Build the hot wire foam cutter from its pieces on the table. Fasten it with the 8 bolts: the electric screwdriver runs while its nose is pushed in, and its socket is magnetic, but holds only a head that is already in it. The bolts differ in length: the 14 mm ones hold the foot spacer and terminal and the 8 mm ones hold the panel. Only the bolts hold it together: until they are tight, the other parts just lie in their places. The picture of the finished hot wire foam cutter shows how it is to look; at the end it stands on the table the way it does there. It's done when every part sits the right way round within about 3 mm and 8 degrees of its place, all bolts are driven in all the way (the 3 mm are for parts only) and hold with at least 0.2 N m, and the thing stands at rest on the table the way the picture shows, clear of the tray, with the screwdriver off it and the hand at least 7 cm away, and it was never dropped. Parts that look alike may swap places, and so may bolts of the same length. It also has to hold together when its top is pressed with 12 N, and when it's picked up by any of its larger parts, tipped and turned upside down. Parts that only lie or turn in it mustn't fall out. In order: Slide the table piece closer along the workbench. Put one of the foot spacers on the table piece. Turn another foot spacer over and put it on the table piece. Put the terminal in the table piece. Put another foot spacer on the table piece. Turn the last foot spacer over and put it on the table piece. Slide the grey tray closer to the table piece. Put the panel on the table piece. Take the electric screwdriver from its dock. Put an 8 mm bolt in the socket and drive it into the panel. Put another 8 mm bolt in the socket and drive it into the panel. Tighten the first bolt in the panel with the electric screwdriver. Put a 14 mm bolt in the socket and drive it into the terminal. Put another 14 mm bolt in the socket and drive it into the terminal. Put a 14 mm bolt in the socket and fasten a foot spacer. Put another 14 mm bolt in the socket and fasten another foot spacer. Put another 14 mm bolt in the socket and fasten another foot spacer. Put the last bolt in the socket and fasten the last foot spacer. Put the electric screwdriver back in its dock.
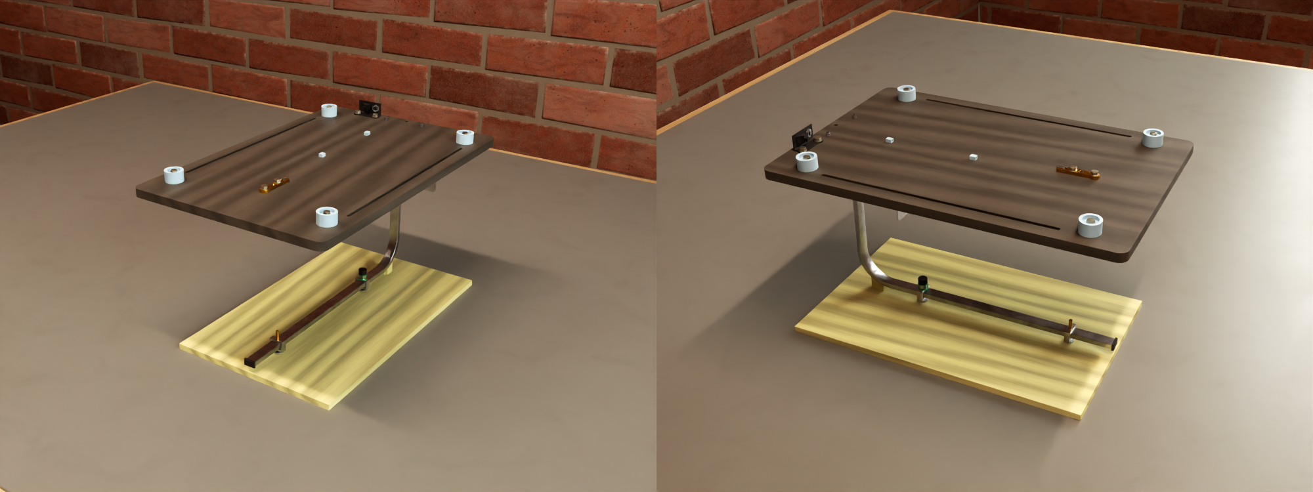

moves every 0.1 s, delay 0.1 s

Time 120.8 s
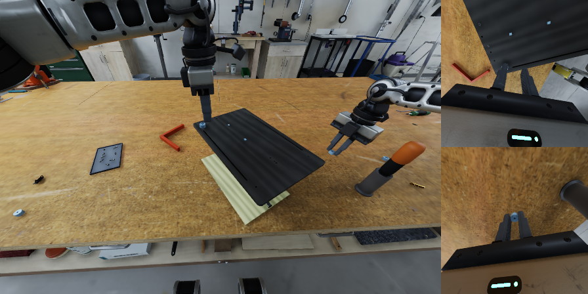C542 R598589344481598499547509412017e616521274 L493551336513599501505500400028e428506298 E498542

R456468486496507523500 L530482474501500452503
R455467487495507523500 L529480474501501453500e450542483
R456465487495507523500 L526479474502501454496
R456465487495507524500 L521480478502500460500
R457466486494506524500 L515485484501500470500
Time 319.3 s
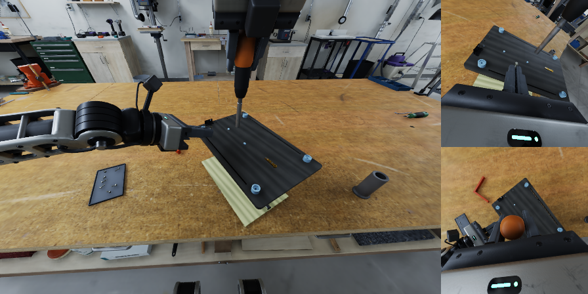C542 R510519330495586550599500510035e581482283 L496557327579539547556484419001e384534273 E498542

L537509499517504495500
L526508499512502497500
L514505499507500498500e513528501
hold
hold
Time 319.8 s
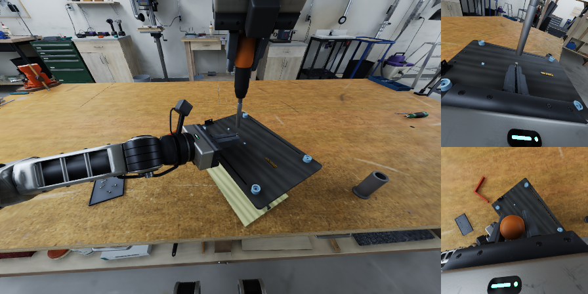C542 R510519330495587550599500510035e581482283 L511561326584522550551500414001e395554281 E498542

hold
hold
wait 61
R500502499
R500506499
R500509499
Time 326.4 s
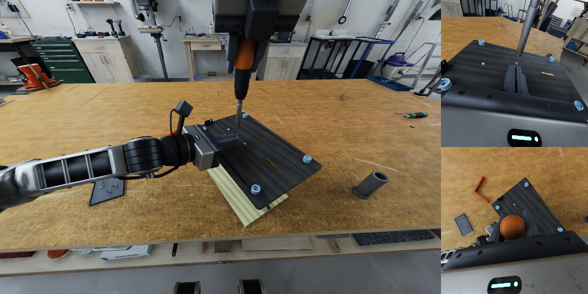C542 R510520330495587550599500510035e581482283 L511561326584522550552500414001e395555280 E498542

R500509500
R501507500
R501506500
R500504500
R500502501
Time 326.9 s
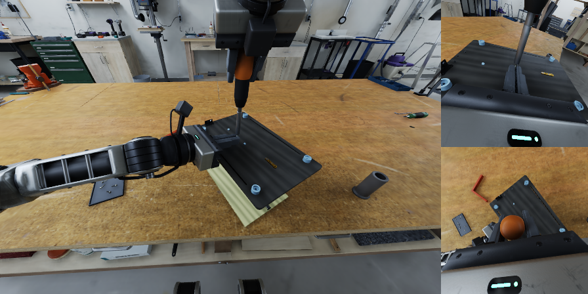C542 R510525330495587550599500510035e582484284 L511561326583523550552500414001e395555280 E498542

R499501501
R498500499500500500500
R499500498
R501500497
R503500498
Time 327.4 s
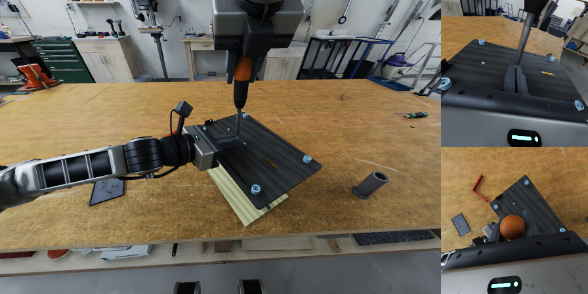C542 R510525329496586550599499510035e582484284 L511561326583523550552500414001e395555280 E498542

R503501500
R501501502
R499501503
R499502502
R499504499
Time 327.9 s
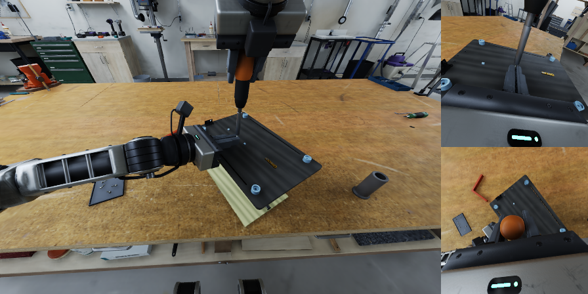C542 R510525330495587549599500510035e583484284 L511561326583523550552500414001e395555280 E498542

R500505498e500498498
R500507499
R500507500 L501497500502500497500
L501497501504500494500
L501496501506501491500
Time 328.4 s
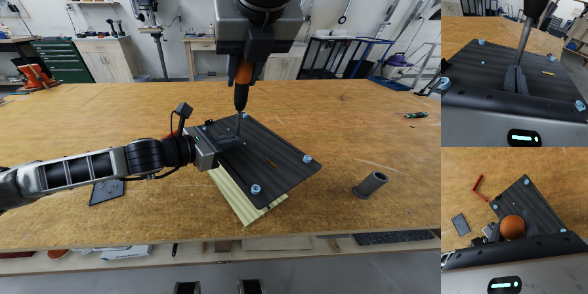C542 R510526330495586550599500510035e583484284 L511562326584521550552500414002e395556280 E498542

L501496501507501489500e505534482
L502497500506500489500
L501498500505499490500
R500501499 L500498500504499493500
R500499499
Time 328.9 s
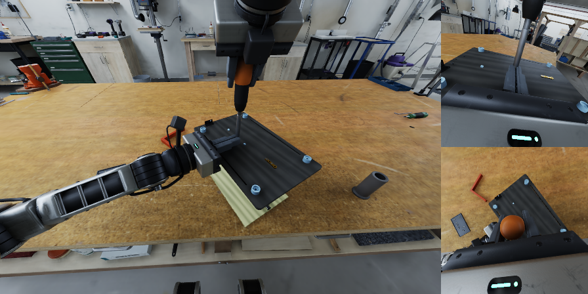C542 R510527330495586550599500510035e582484284 L511561326586502551551499414001e398572272 E498542

R500498500 L500498501501500499500
R500499500
L500500500
hold
hold
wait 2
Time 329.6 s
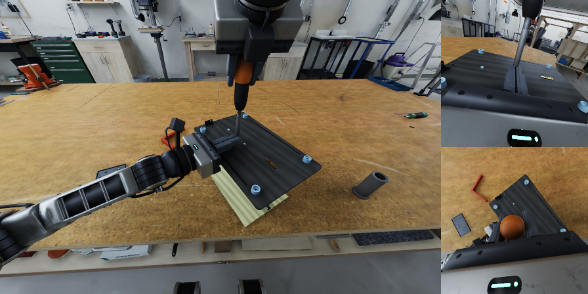C542 R510526330495586550599500510035e582484284 L511561326586500551551500414001e399574270 E498542

hold
hold
hold
hold
hold
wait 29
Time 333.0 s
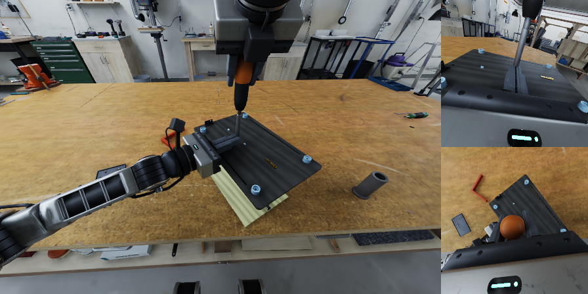C542 R510526330495586550599500510035e582484284 L511561326586500551551500414001e399574270 E498542

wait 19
L500500500500500500515
L500500500500500500510
hold
hold
hold
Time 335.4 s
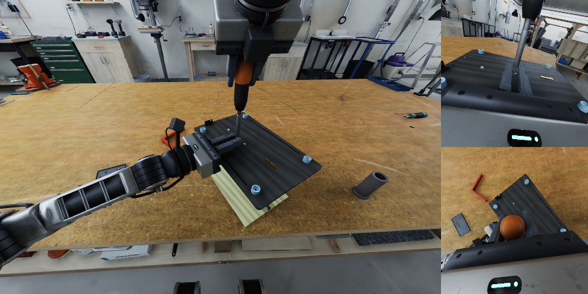C542 R510526330495587550599500510035e582484284 L511561326586500551551500414012e399574270 E498542

R500496500 L497500498
R500493500 L492500496e494502492
R497490502 L484497498499498502500
R493489506 L478494502498496505500e484488494
R486493515 L473489513495494510500e483476503
R479501523 L470485525493491514500
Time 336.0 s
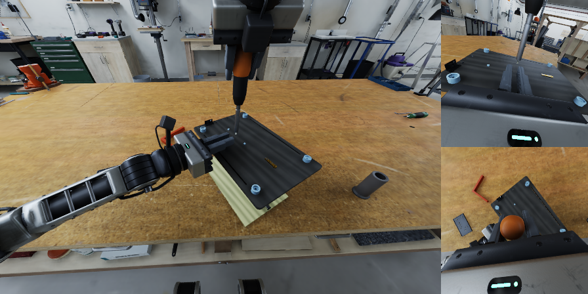C542 R509523331495587550599500510035e580483284 L505560326584504554554500416011e394572267 E498542

R475507530 L467482531492490517500
R473509532 L464483532491489518500
R472509532 L461485530490489517500
R472509530 L458487528489490517500
R477507525 L454491524489490517500
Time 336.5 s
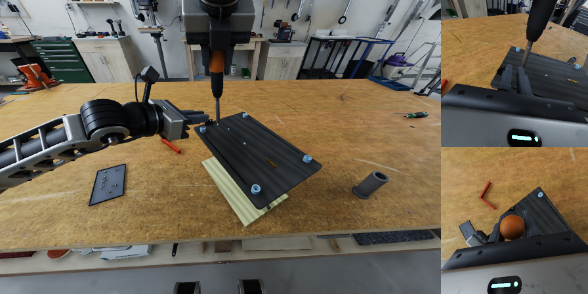C542 R496526346495587549599500510035e565486292 L487551341568536565567506426011e387550274 E498542

R484504518 L451494519488490517500e495470501
R491502509 L449498515488490516500
L448502512487491515500
L448509508486491515500
R500499500 L449512505487492514500
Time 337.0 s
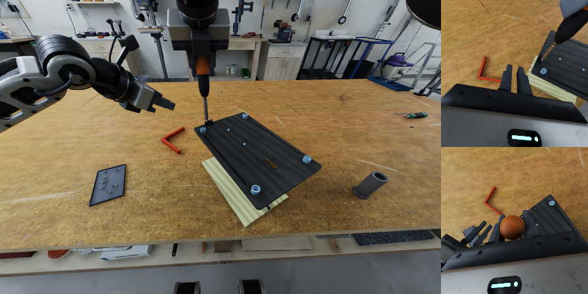C542 R488529354495587550599500510035e555490295 L461549351541566563576513437011e385537274 E498542

L449517501487492512500
L450521498486492511500
L453525494486493510500
L456529492486494509500
L458532490486494507500
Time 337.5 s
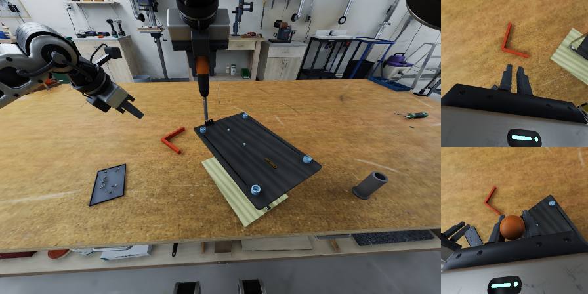C542 R488529354495587550599500510035e555490295 L434559351516587547582515444011e383534272 E498542

L460534488487495506500
L462535486487495505500
L466537485487495504500
L469538484487495503500
L470539483488496503500
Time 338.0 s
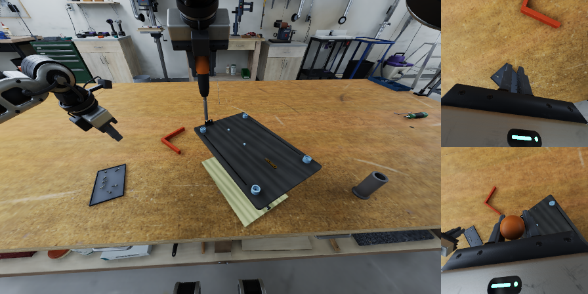C542 R488529354495587550599500510035e555490295 L413577344503597525585510449011e380537267 E498542

L472539482488497502500
L474539482488497500500e498505495
L479533484490497500500
L485524488493498500500
L492514493496499500500
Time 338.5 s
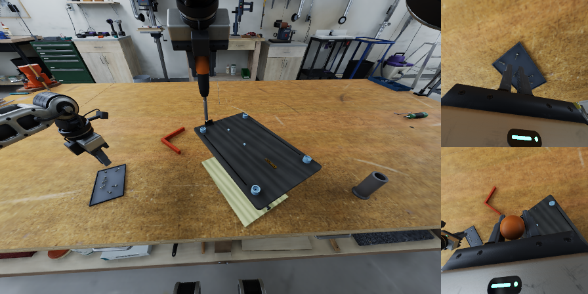C542 R488529354495587550599500510035e555490295 L399598335500600503588501453011e379541264 E498542

L497505497
hold
hold
hold
hold
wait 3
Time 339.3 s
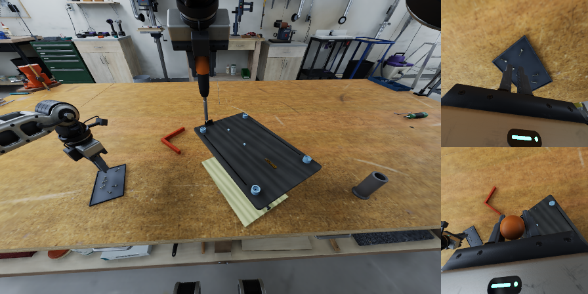C542 R488529354495587550599500510035e555490295 L397601333500600500589500454011e379541264 E498542

hold
hold
hold
hold
hold
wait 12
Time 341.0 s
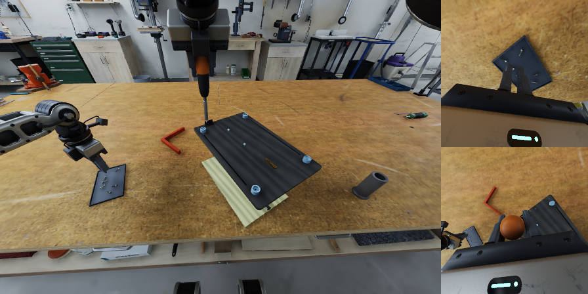C542 R488529354495587550599500510035e555490295 L397601333500600500589500454011e379541264 E498542

hold
hold
hold
hold
hold
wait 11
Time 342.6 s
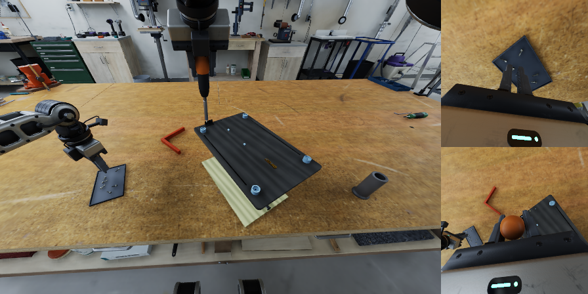C542 R488529354495587550599500510035e555490295 L397601333500600500589500454011e379541264 E498542

hold
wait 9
R500501499 L500503500
R501504497 L500508500
R501506498 L501513499
R500506499 L501515499
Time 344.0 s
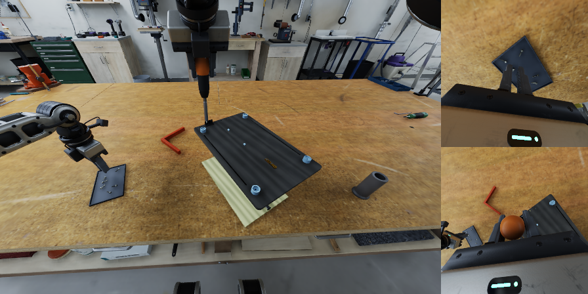C542 R488530354495587550599500510035e556490295 L397603333500600500589500454011e379542264 E498542

R500506499 L500514500
R500505499 L500511500
L500508500
R500500500 L500506500
L499504498
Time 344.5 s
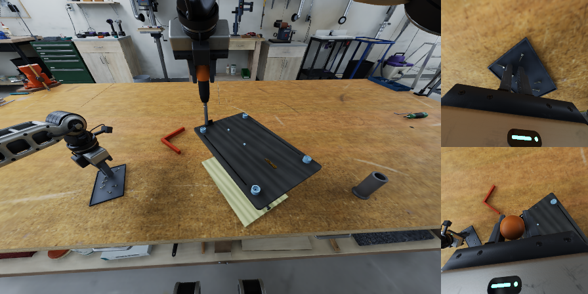C542 R488533353495587550599500510035e556491296 L397609333500600500589500454011e379544264 E498542

L498501496
L496500494
L496500493
L496500492
L496500492
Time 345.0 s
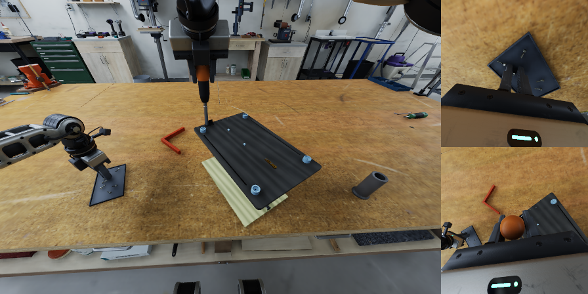C542 R488533353495587550599500510035e556491296 L396610331500600500589500454011e378544262 E498542

L496500493
L497500494
hold
hold
L500501500500500500488
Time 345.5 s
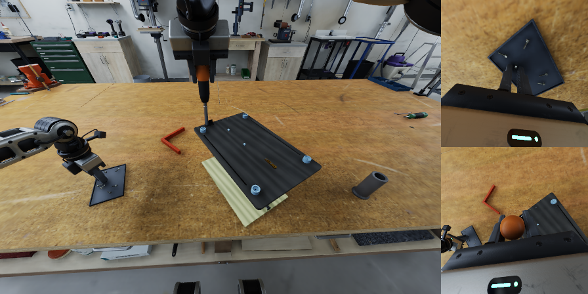C542 R488533353495587550599500510035e556491296 L394610328500600500589500454011e376543259 E498542

hold
hold
hold
hold
hold
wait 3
